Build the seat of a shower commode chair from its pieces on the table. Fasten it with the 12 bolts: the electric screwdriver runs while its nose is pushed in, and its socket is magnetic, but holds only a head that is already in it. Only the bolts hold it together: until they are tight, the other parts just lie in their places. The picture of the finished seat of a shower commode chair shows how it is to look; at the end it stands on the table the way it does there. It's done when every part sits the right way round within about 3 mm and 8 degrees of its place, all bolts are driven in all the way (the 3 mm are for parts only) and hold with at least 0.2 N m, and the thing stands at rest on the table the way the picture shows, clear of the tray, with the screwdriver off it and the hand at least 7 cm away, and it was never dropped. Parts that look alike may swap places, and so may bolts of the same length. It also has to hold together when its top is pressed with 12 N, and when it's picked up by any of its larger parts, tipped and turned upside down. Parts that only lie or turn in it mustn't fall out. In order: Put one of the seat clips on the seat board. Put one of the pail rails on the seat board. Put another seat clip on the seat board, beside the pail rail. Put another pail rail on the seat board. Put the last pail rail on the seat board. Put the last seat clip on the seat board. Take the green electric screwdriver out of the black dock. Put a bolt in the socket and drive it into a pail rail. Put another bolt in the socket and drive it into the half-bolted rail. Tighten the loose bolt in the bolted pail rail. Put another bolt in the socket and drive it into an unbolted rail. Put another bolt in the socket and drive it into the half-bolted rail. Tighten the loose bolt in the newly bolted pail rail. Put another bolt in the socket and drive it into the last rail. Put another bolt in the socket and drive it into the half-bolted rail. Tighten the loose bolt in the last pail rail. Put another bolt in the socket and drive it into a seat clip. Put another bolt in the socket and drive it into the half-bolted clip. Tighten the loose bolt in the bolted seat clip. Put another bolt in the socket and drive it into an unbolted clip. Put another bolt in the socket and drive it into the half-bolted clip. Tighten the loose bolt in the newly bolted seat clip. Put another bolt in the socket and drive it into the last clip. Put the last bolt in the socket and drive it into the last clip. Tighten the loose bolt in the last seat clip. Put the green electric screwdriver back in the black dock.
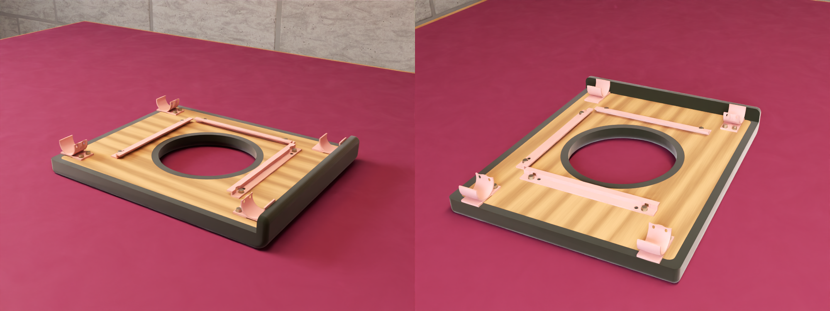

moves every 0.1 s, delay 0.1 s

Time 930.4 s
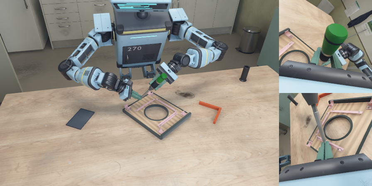C537 R499697501574565514493529405002e393668534 L515667487430545444430443542031e617653560

L502502499510484495500
L502502499509484495500
L502501500509484494500
L502501500509484494500
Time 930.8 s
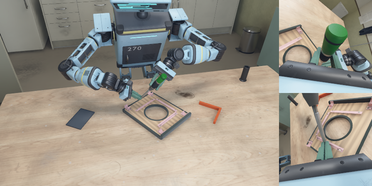C537 R499697501575565514493529405002e394668534 L516668487448558437418445516031e612651555

L502501500510484494500
L502501499510484495500
L503500500509485495500e482484487
L503500501509485495500
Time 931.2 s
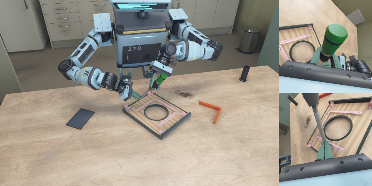C537 R499696501575565514493529405001e393668534 L517669486469571437413451489031e604646549

L503500501509484494500
L502500501509484494500
L502500501509485494500
L502500501509485495500
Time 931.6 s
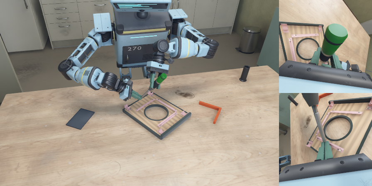C537 R499696501575565514493529405001e394668534 L518669487492582444416464459031e595640544

L502500502510484495500
L502499502510484494500
L501499502509485494500
L502499502507487496500
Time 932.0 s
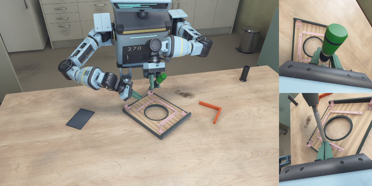C537 R499696501575565514493529405001e394668535 L519670488511589456426478437031e584636540

L501498501504493498500
L501498500
hold
hold
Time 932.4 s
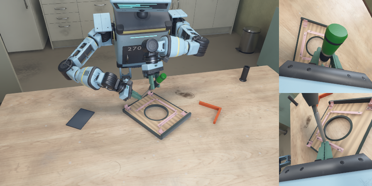C537 R499696501575565514493529405001e394668534 L519670488514590458428480434031e581635539

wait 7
L500499501
hold
hold
R500501500500500500514 L500499501
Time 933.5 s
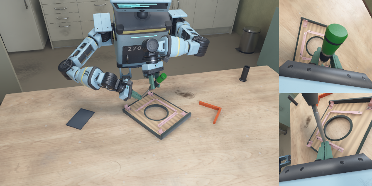C537 R499697501575565514493529405001e394668535 L519670488514590458428480434031e581635539

R500501500500500500509
hold
R500500500
hold
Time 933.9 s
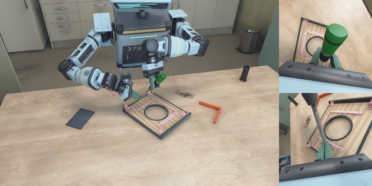C537 R499697501575565514493529405010e394668535 L519669488514590458428480434031e581635539

hold
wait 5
R497497500
R493494499499500500490
R491491495495498500500 L500500497499503500500
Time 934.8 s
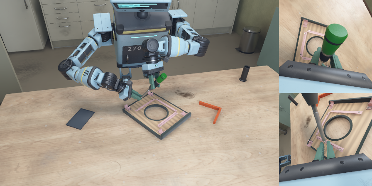C537 R498696501575565514493529404004e392667535 L519669488514590458428480434031e582635539

R493490490491495500500 L500500491497507499500
R499492486485491501500e503492493 L501500480493514498500
R505496484482489501500 L501498470490521496500
R507498487485491501500 L501498465488525495500
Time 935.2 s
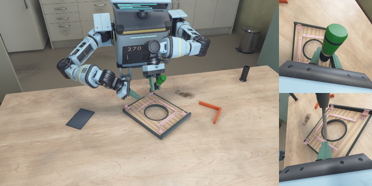C537 R497692495573568509504509400000e393665533 L519670480507586449416478451031e584636540

R505498492490494501500 L500498463486526494500
R502499496495497500500 L500500463484526493500
L500500463483526491500
L501499462482525490500
